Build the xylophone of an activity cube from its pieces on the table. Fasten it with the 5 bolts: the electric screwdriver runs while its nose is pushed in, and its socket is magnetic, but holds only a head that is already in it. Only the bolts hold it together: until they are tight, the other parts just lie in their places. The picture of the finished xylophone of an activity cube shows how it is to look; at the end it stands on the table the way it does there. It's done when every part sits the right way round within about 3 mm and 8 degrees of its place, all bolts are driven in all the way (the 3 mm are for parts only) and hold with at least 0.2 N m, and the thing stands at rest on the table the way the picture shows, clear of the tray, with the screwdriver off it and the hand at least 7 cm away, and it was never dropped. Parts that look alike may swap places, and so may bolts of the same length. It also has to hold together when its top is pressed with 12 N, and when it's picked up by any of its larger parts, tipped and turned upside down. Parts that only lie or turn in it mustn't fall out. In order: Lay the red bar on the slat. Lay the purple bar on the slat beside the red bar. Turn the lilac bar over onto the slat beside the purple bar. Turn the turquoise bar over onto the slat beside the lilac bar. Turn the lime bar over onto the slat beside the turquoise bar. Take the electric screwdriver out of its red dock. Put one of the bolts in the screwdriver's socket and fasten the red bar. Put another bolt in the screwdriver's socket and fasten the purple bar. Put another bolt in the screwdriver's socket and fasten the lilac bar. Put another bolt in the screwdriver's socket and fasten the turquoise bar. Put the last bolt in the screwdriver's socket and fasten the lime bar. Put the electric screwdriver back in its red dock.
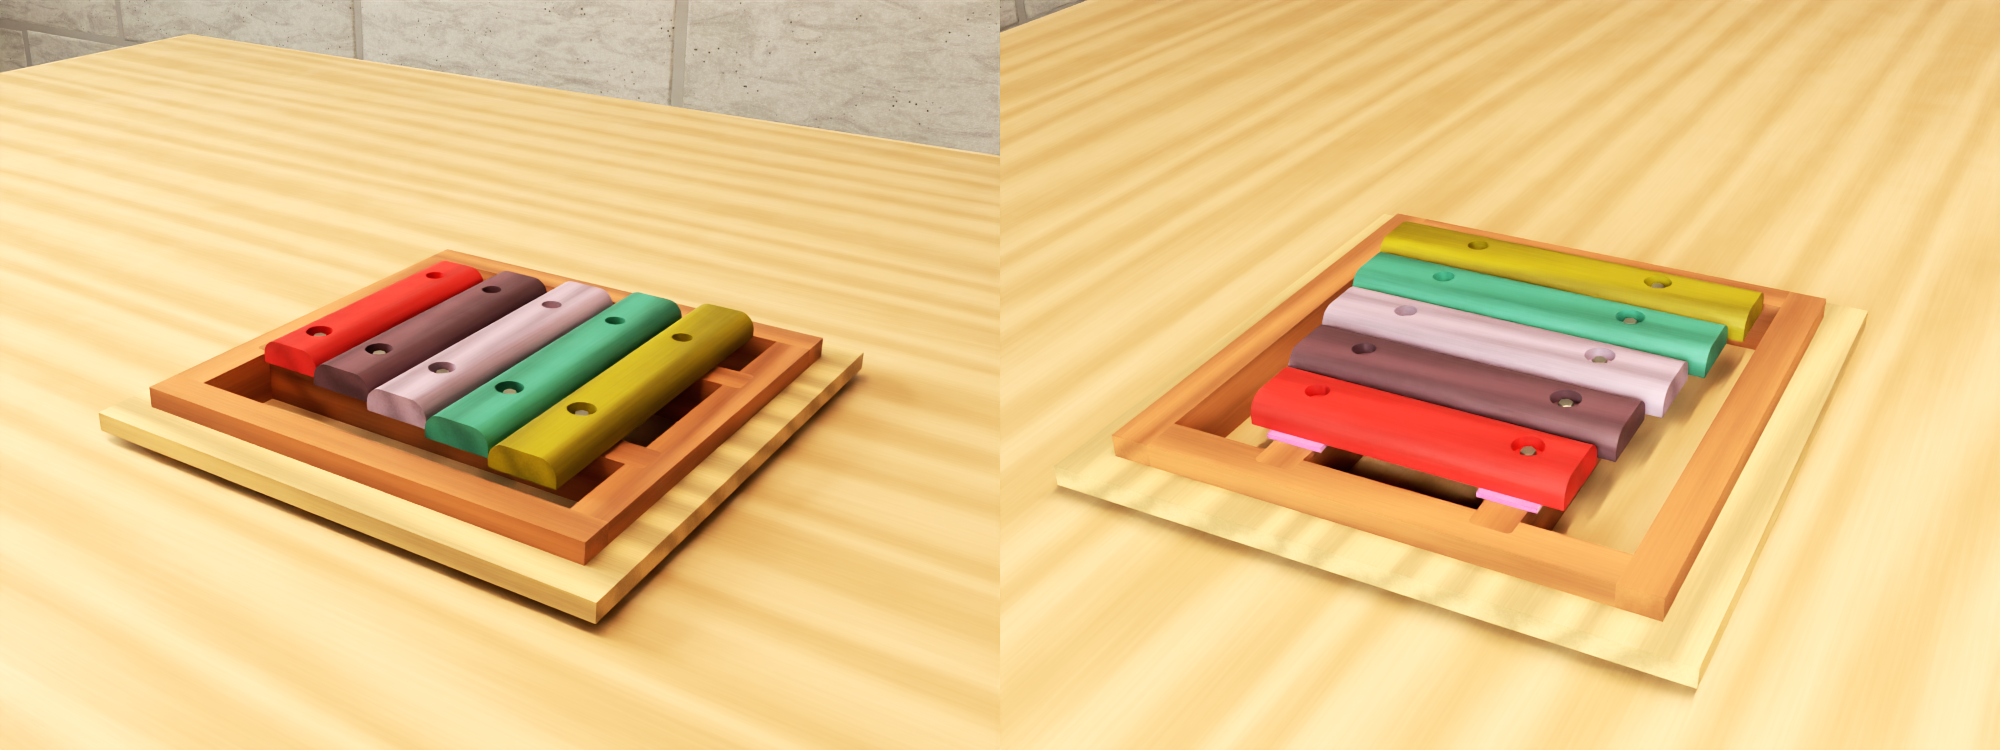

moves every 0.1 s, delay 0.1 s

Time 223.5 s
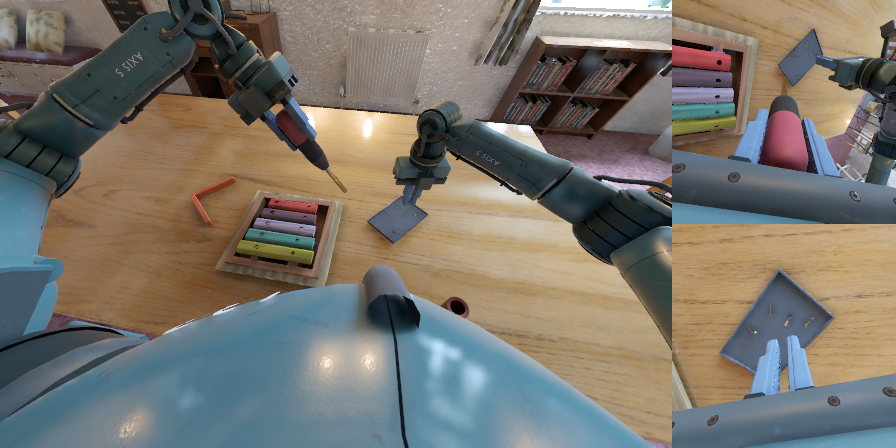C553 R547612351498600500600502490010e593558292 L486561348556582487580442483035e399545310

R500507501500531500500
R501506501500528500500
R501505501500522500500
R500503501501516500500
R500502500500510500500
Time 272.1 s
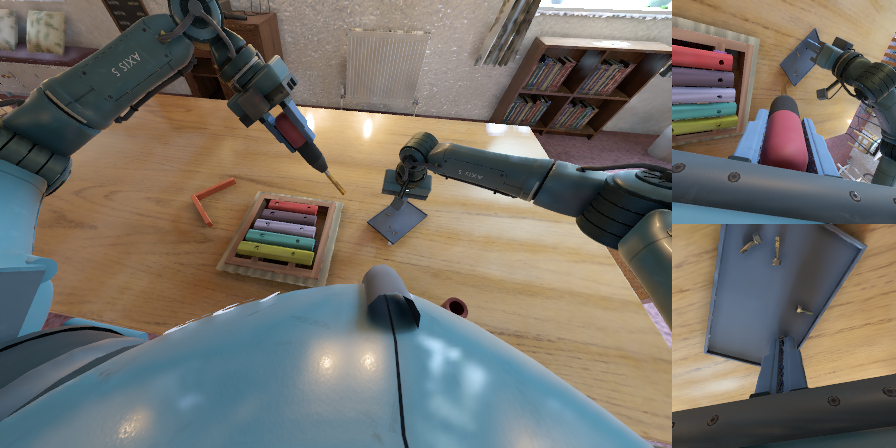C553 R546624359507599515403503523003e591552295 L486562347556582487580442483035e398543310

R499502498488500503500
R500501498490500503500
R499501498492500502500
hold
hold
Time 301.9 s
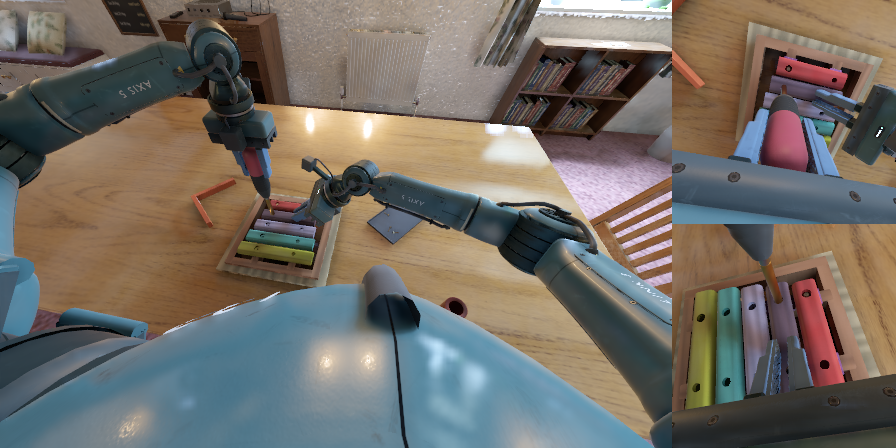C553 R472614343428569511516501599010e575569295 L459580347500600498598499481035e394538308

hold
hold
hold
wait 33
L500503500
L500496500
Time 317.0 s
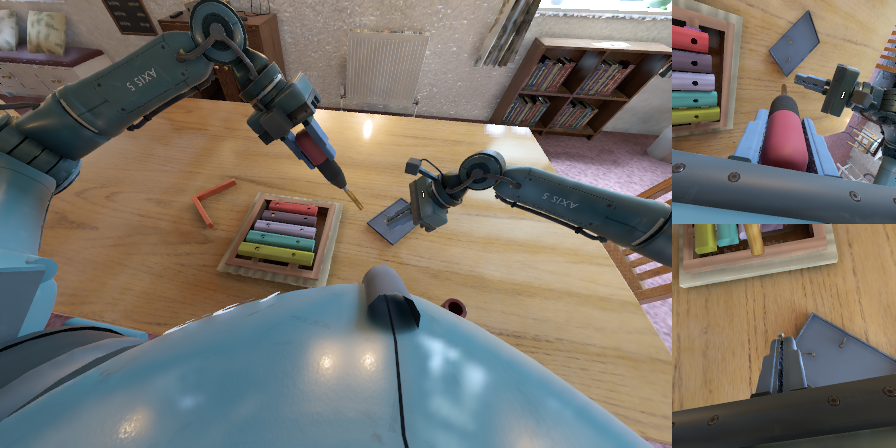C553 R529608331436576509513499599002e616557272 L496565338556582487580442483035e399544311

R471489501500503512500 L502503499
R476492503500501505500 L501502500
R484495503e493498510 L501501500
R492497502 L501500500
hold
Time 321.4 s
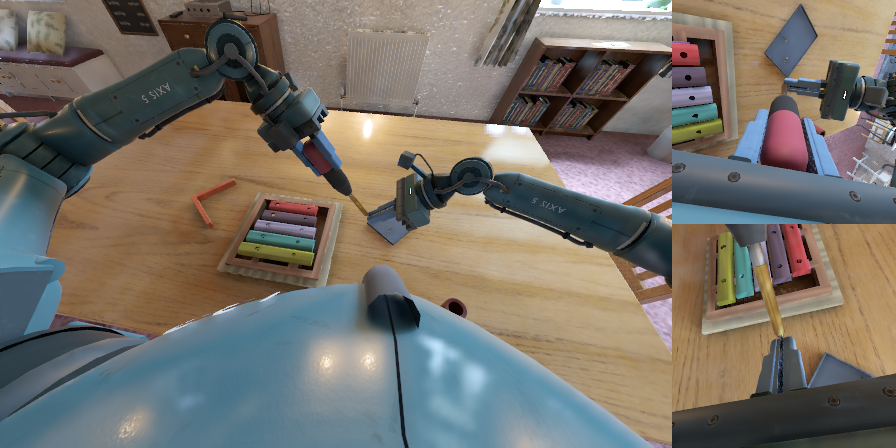C553 R518604332429570510516501599002e614559275 L498568337555582487573444461035e401547312

L501500500514521497500
L501500500509513498500
L501500501496495500500e500496500
L500500501486479502500
L500501500482473503500
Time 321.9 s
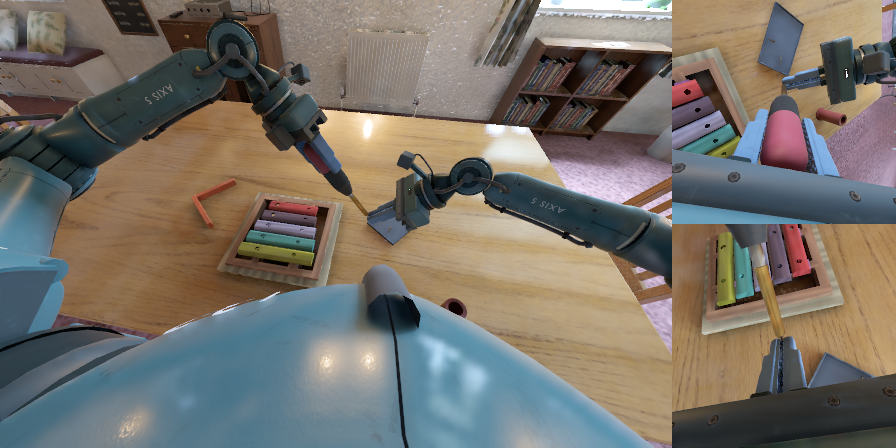C553 R518605332429570511516501599002e613559275 L498569337555582487566447446035e401547312

L500502499481472503500
L500501499481472504500
L500500498481472504500
L501500499481473503500
L501500499481473503500
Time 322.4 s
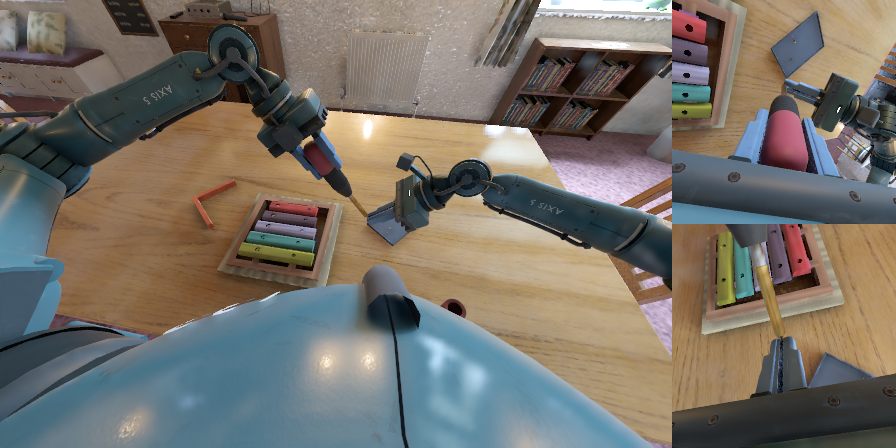C553 R518605332429570510516501599002e613559275 L498570337557581487582443506035e400546311

L501501500481473503500
L501501500484478503500
L501500500491488502500
hold
hold
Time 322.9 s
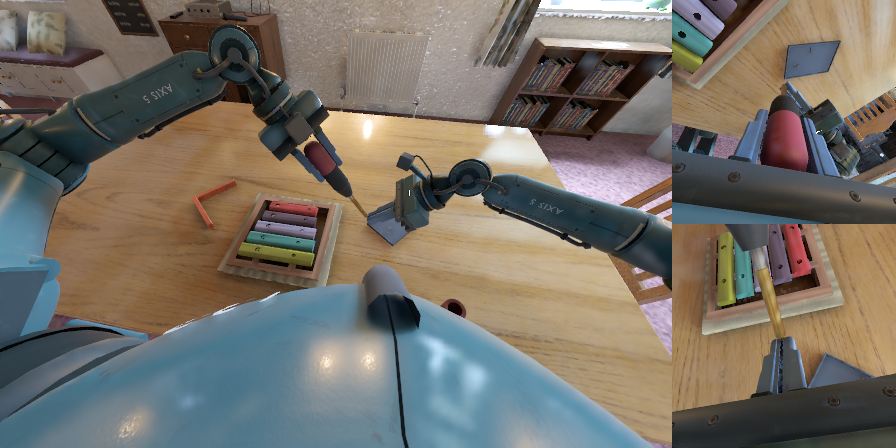C553 R518605332429570510516501599001e613559275 L498570338558581487575454548035e401545312

hold
hold
hold
hold
hold
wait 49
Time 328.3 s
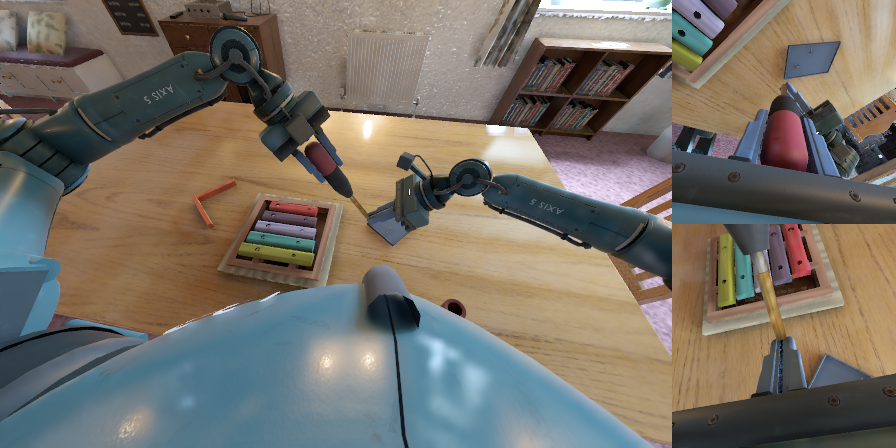C553 R518605332429569510516501599001e613559275 L498570338558581487575454548035e401545312

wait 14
R500501500500500500515
R500501500500500500508
hold
hold
hold
hold
hold
R504499499 L497495500
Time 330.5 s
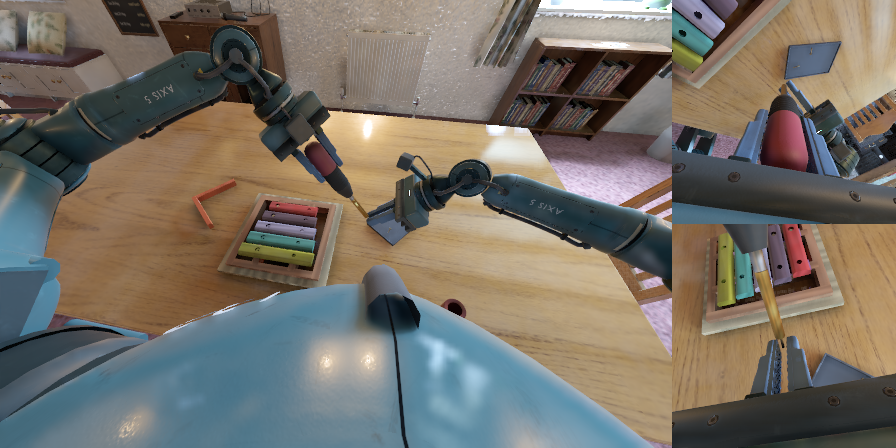C553 R518605332429569510516501599008e613559275 L498570338557581487575454548035e401545312

R510499498 L492490501
R514499497 L481491502504504504500
R516499497 L469496502509511509500
R505500498 L459502501512517515500
R489502499 L452507501513521519500e489487492
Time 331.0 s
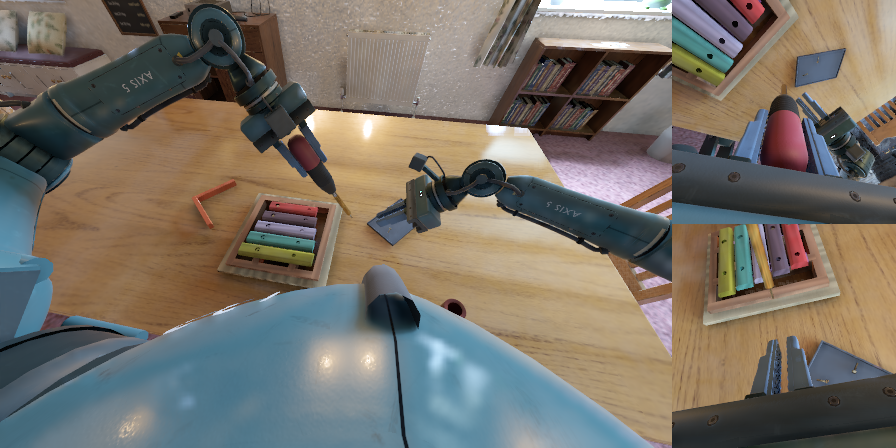C553 R523604331429569511516501599008e616559271 L486568339544589490587461531035e397541309

R473503500e487504515 L453510500511522519500
R463504502 L456509500510522518500e490492493
R456504503 L463508500507518515500
R453502503 L471503501505514512500
R453504502e468501524 L479503501503511510500
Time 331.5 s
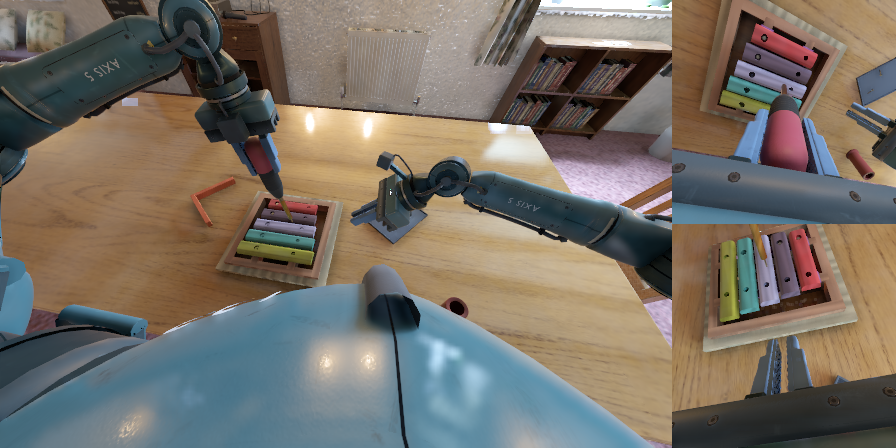C553 R503604332429569510515501599008e605560283 L465571338513599495599487493035e392536305

R453506503 L485502501502508507500
R454505502 L489501500501506505500
R454505501 L491501499501504504500
R459503502 L493500499501503503500
R466503502 L495499500501503502500
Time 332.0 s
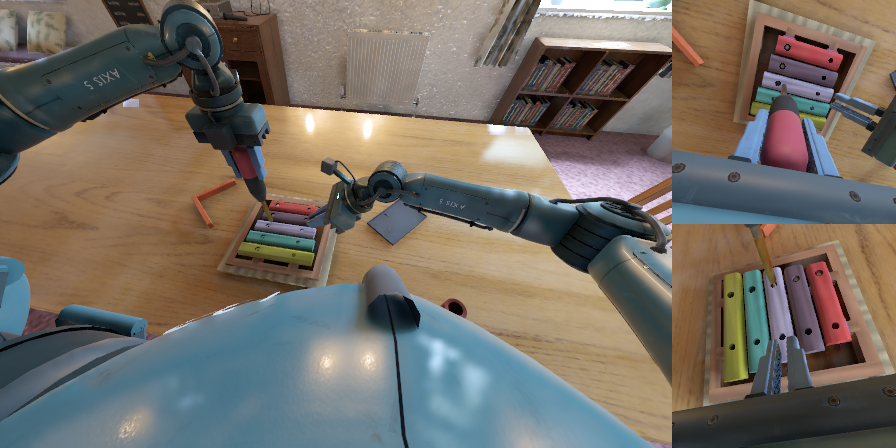C553 R479608333429569510516501599008e586563294 L459574338502600497598497482035e391536304

R475503501 L497499500500502502500
R483502501 L498499500
R492500501 L499499500500501501500
hold
R500500500
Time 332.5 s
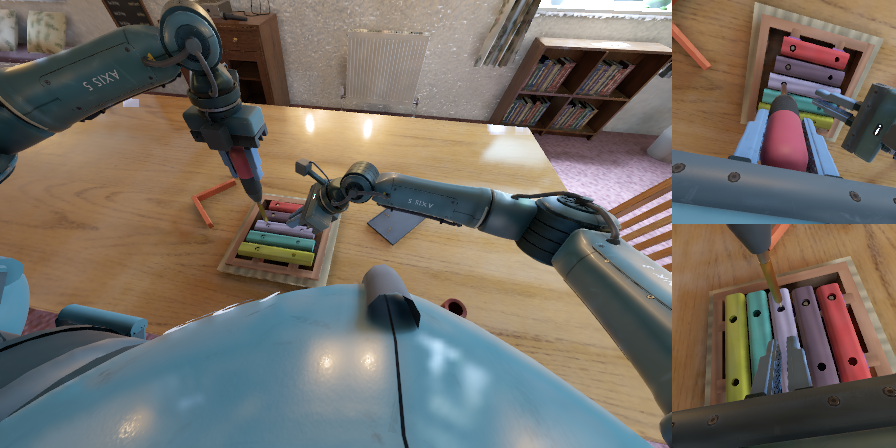C553 R471609334429569510516501599008e579564296 L458574338500600497598500479035e391536304

hold
hold
hold
hold
hold
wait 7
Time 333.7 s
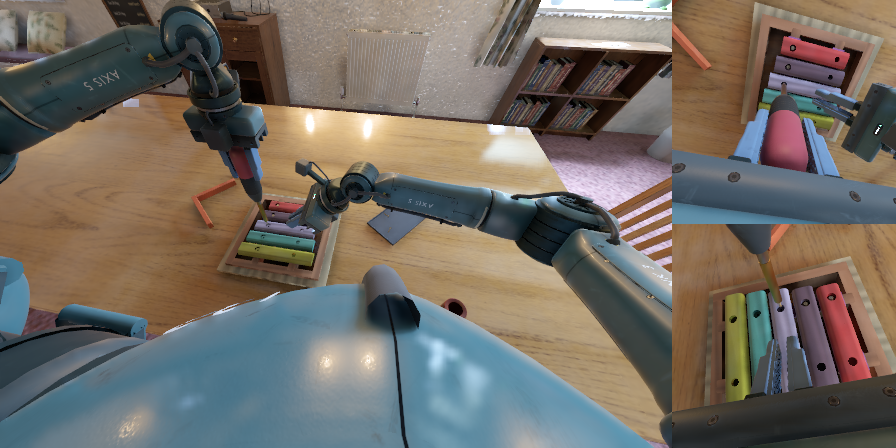C553 R471609334429569511516501599008e579564296 L458574338500600497598500479035e391536304

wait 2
R500501500 L500500500
R500505500 L500502499
R500509500 L500503499
R500511500 L500503499
R500510500 L501502499
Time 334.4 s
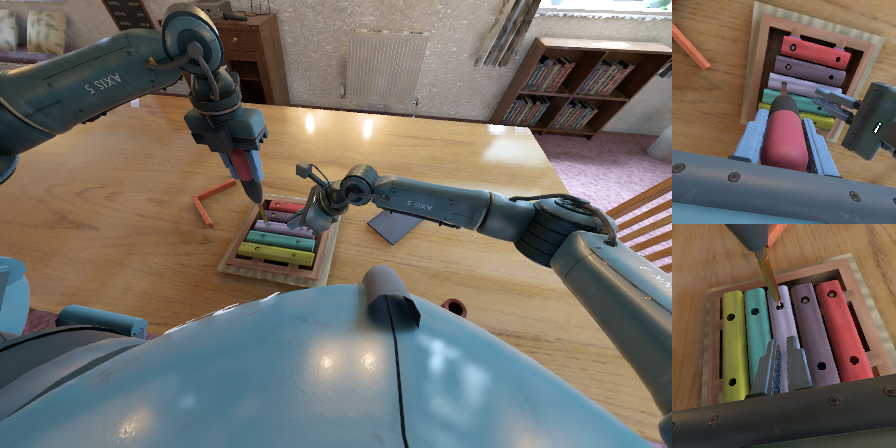C553 R471612334429569510516501599008e578566295 L458575338500600497598500479035e391536304

R500508500 L501501500
R500506500 L500501500
L500501500
hold
L500500500
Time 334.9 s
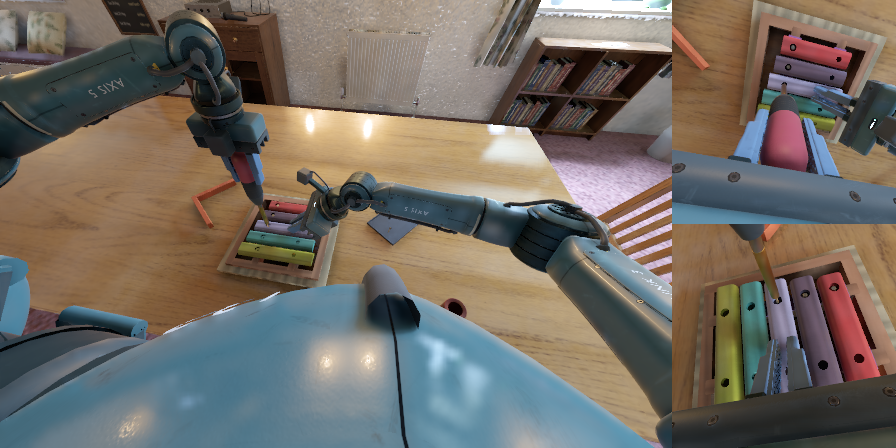C553 R470615334428569511516501599008e578567295 L458577338500600497598500479035e391537304

L500501500
L500501500
L500501500
hold
hold
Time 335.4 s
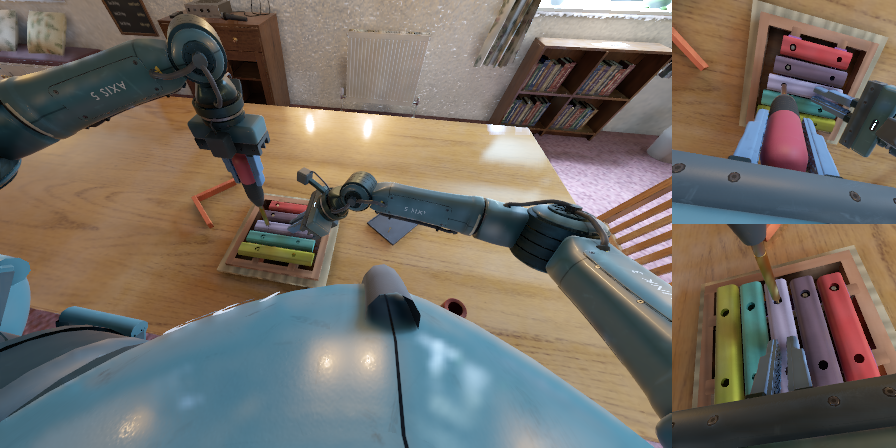C553 R470615334428569511516501599008e578567295 L458578338500600497598500479035e391537304

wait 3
L500500500
L500503500
L500505500
L500505500
R500502500 L500506500
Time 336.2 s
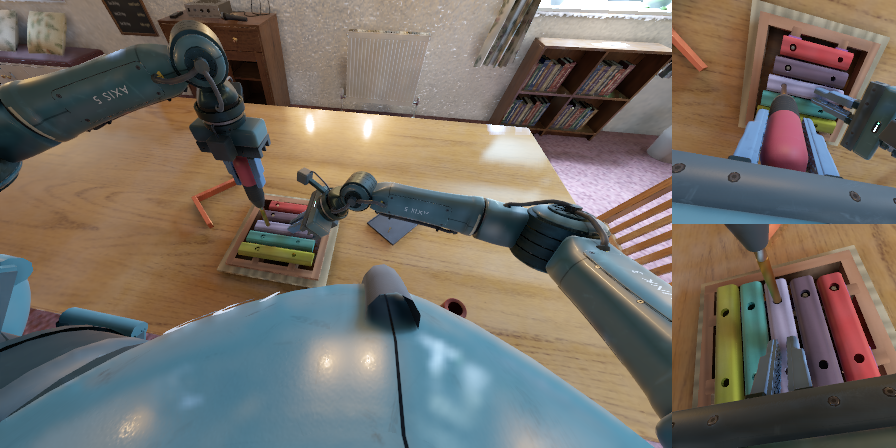C553 R470615334428569511516501599008e578567295 L458579338500600497598500479035e390538304

L500508500
L500507500
L500506500
L500507500
hold
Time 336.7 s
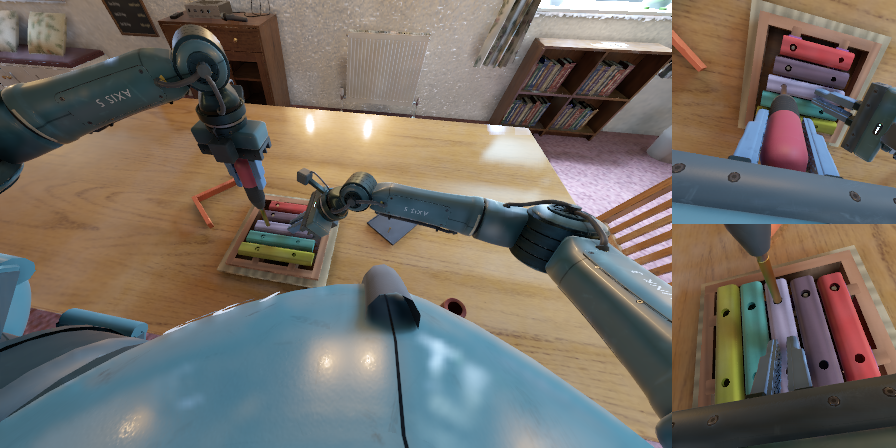C553 R470615334428569511516501599008e578567295 L458580338499600497598500479035e390538304

hold
hold
hold
hold
hold
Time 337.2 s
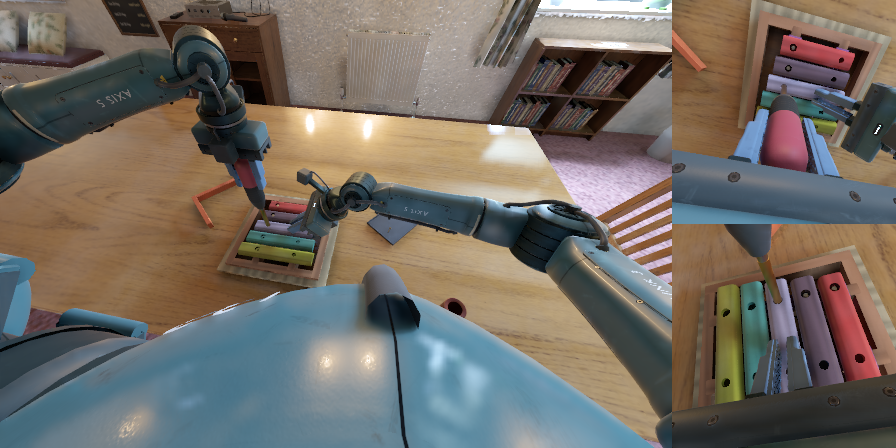C553 R470615334428569511516501599008e578567295 L458580338499600497598500479035e390538304

hold
hold
hold
hold
hold
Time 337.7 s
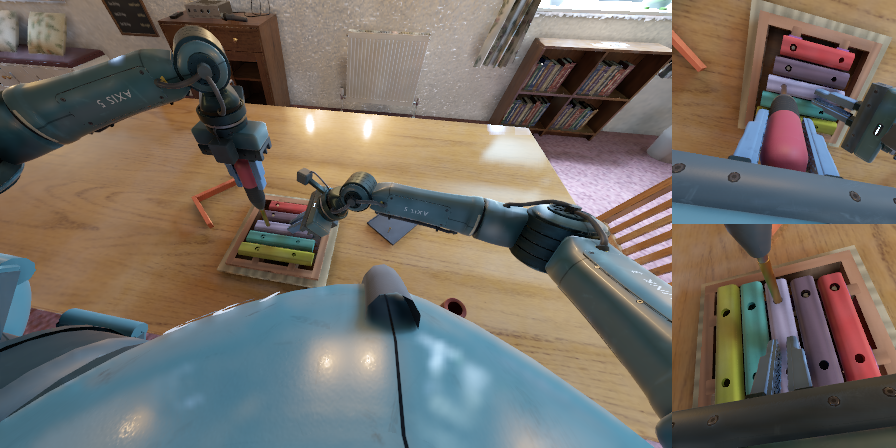C553 R470615334428569511516501599008e578567295 L458580338499600497598500479035e390538304

L500506500
hold
L500507500
hold
hold
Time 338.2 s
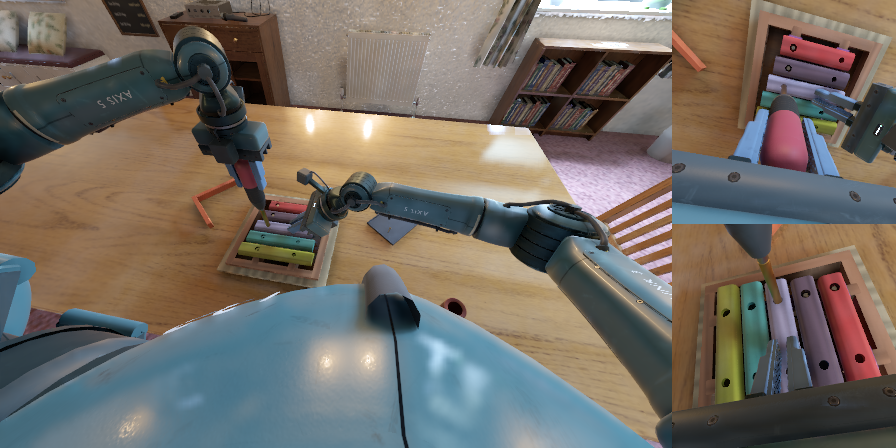C553 R470615334428569511516501599008e578567295 L458580338499600498598500479035e390538304

hold
hold
hold
L500507500
hold
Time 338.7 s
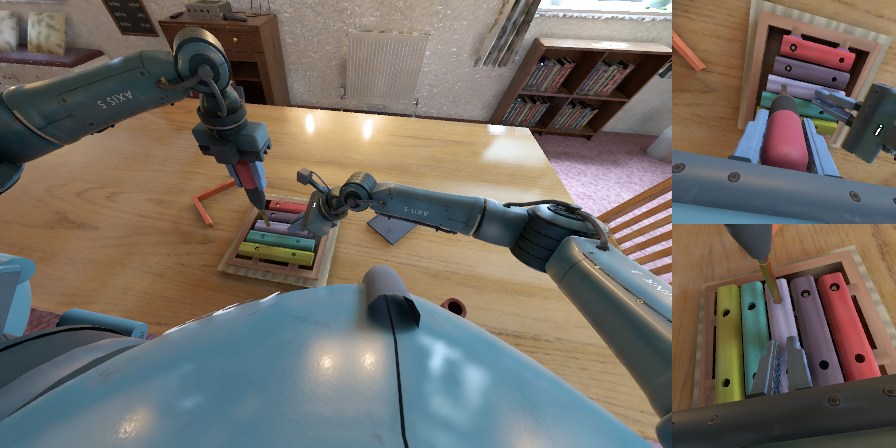C553 R470615334428569511516501599008e578567295 L458580338499600498598500479035e390538304

hold
hold
hold
L500507500
hold
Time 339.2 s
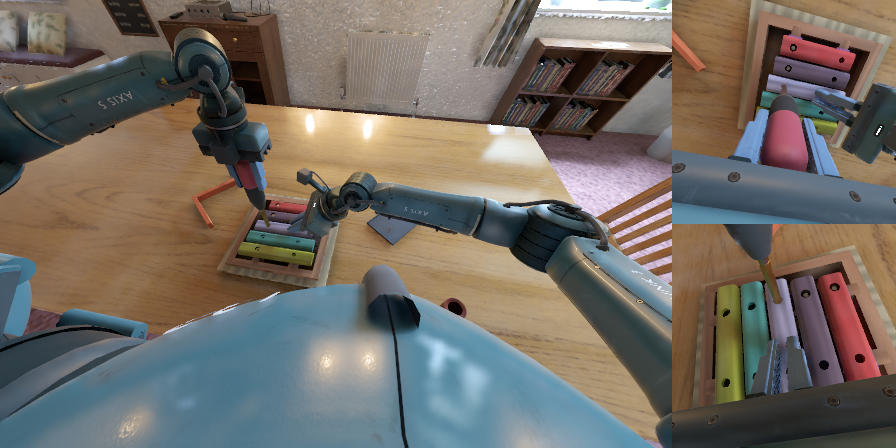C553 R470615334428569511516501599008e578567295 L458581338499600498598500479035e390538304

hold
hold
L499507500
hold
L500507500
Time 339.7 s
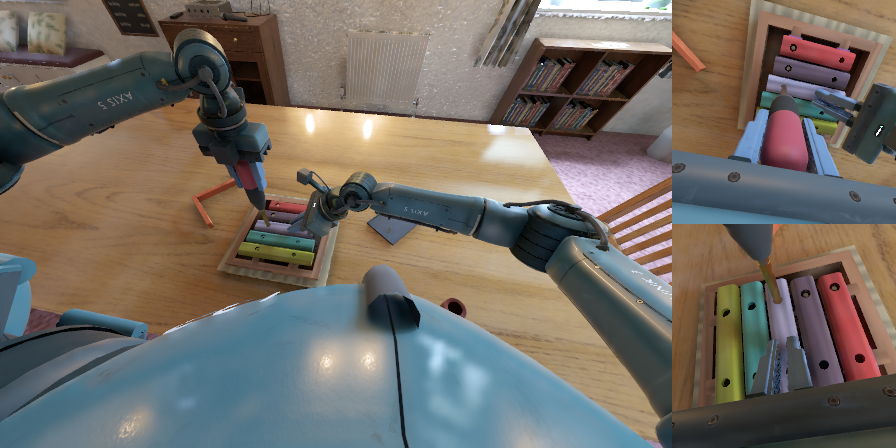C553 R470615334428569511516501599008e578567295 L458581338500600498598500479035e390539304

L500507500
hold
hold
L500507500
hold
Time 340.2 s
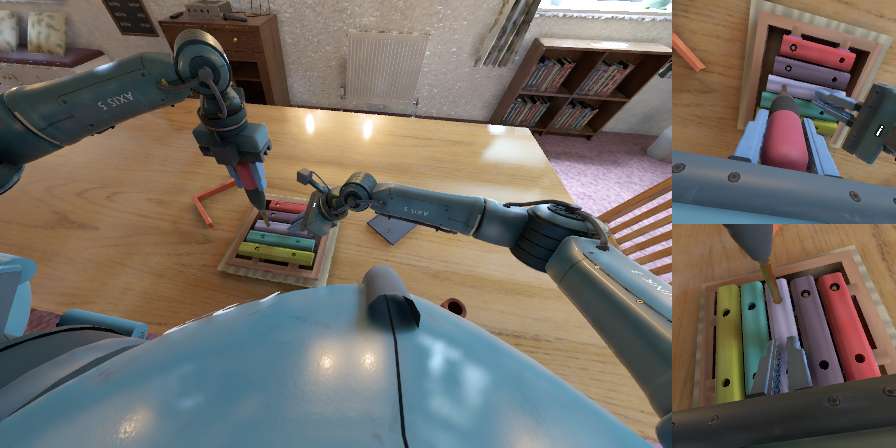C553 R470615334428569511516501599008e578567295 L458581338499600498598500479035e390539304

hold
hold
L499507500
hold
hold
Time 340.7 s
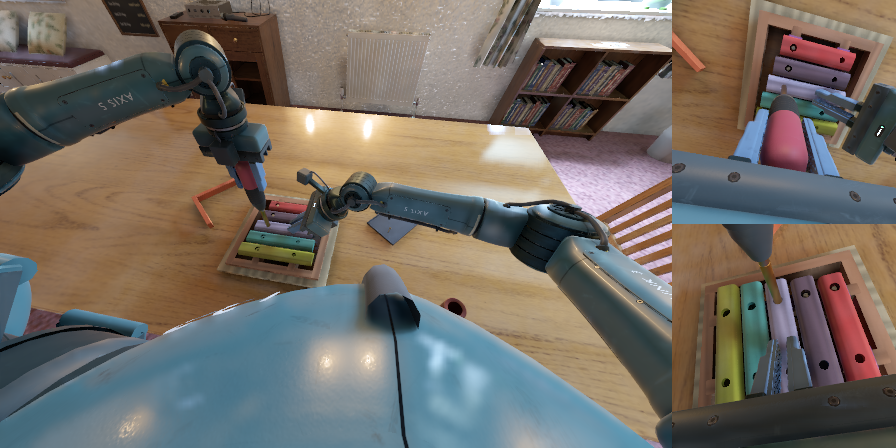C553 R470615334428569511516501599008e578567295 L458581338500600498598500479035e390539304

L500507500
hold
hold
hold
hold
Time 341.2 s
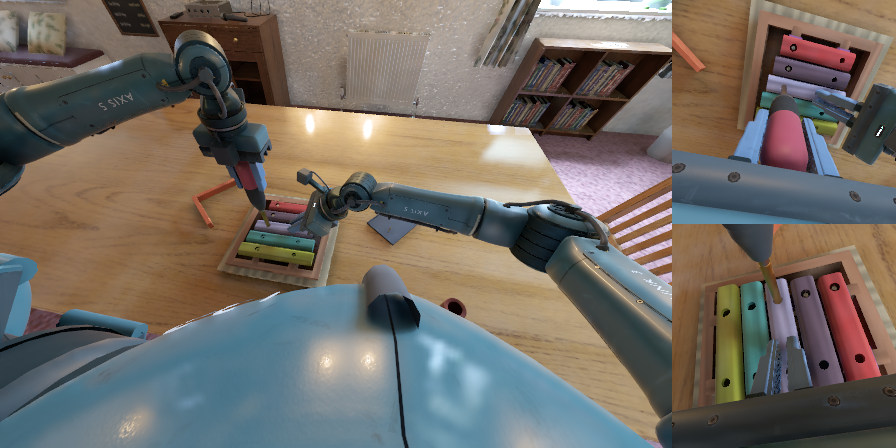C553 R470615334428569511516501599008e578567295 L458581338500600498598500479035e390539304

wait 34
L500506500
L500500500
L499492500
L499480500
R501501500 L501468500500500499500
R503496499 L510467500499500495500
R505489499 L519474501498500488500
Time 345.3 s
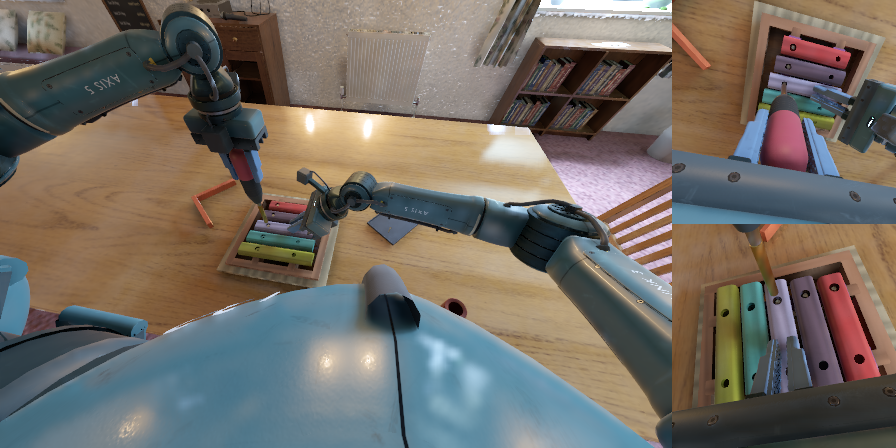C553 R471615334429569510516501599008e578567295 L458571338501600497598498479035e391535305

R509480499498503499500 L533485503497500479500
R515477499494506498500 L545491504495500472500
R523486501488512495500 L546494504495500471500
R528497502482518494500e513485501 L541494503496500474500
R527501501479522493500 L536494501496500474500e497513497
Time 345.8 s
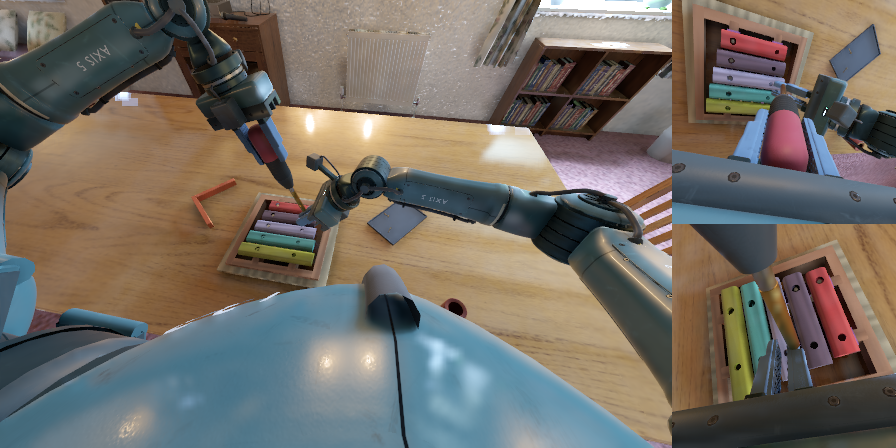C553 R480607334435575511530513595009e586559295 L476564340536593491591463481039e394539307

R528506501479524491500 L526497499496500478500
R529508501480525490500 L516495498
R531508502481526490500 L508497497497501491500
R534507503482528490500
R534508502484529490500 L500500500499500496500
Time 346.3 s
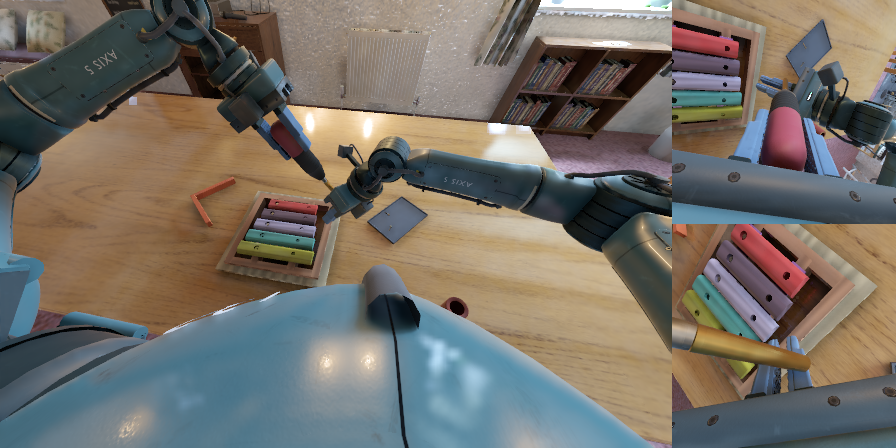C553 R497609335453588508572534560008e590553295 L484561340554583488581444483035e393540306

R534508502486529489500 L499498500499500497500
R535508501487529488500
R535507502488530488500
R535507502490531489500 L500500500501500500500
R534507502491531489500e503491499
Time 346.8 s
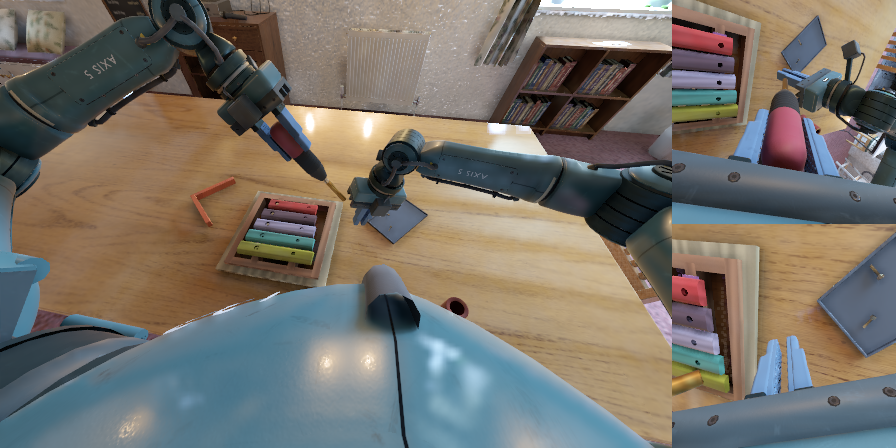C553 R516613337475597505597525504008e594549294 L484561340557581487580442483035e392541306

R532506502493530488500 L500499500
R528505502495526489500
R524505501497522491500
R518502501498516493500
R512501500499510495500
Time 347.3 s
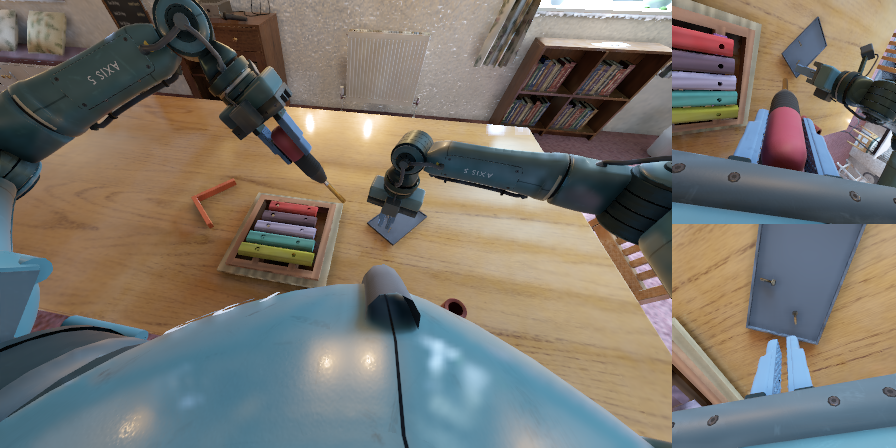C553 R532617338495600502589505455008e595547294 L484563340557581487580442483035e392541305

R505501500500505498500 L500499500500500500500
hold
hold
hold
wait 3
R500503500
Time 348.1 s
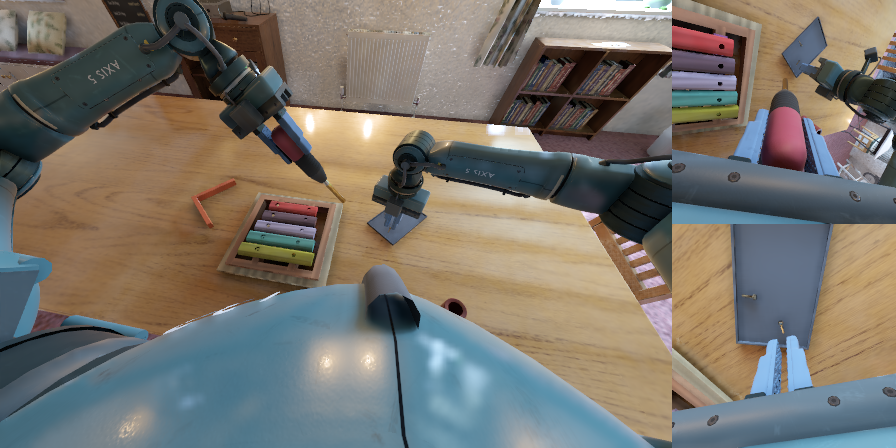C553 R534618338498600502586502449008e595547294 L484563340556582487580442483035e392541305

R500508501
R500512501
R501513501
R501511500
R500509500500501500500
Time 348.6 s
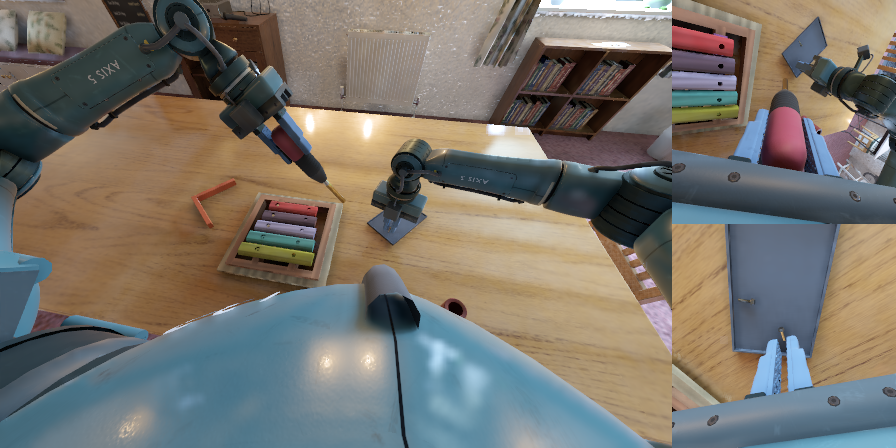C553 R534623339498600502586502449008e594550294 L484563340556582487580442483035e392541305

R499507500
R500506500
R500504500
R500503500
hold
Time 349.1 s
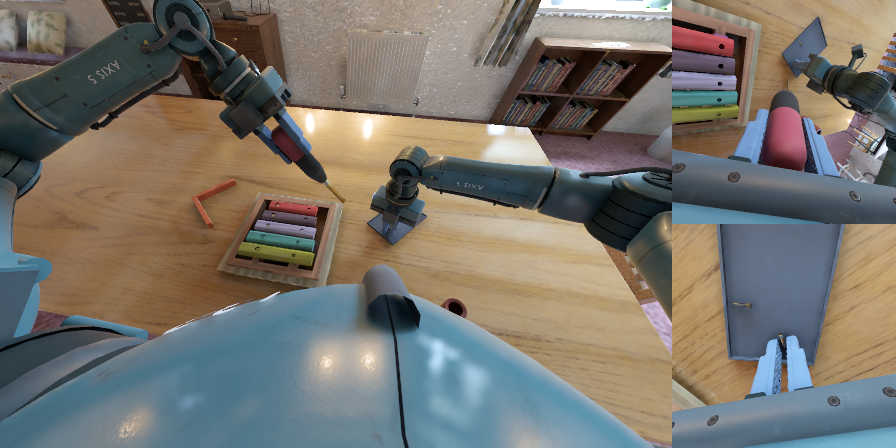C553 R534626339498600502586502448008e593552294 L484563340556582487580442483035e392541305

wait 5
R500501500500500500492
hold
hold
hold
hold
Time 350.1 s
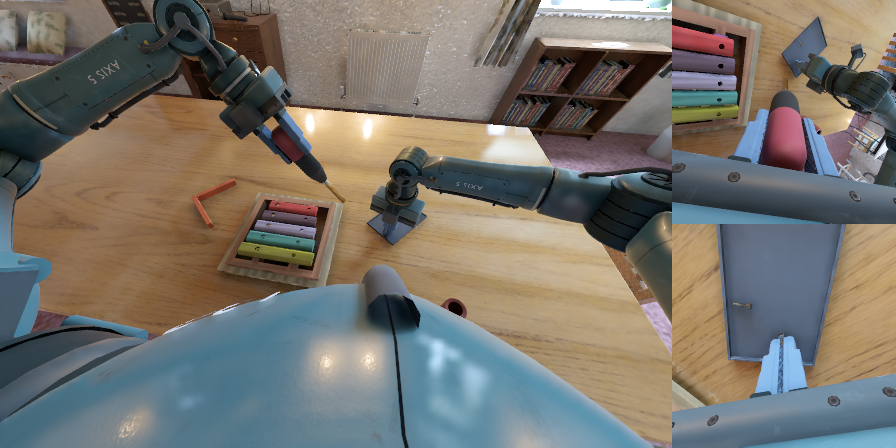C553 R534626339498600502586502448002e593552294 L484563340556582487580442483035e392541305

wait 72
R500500500
R500495500
R500488499
R500479499500498501500
R500473500500496501500
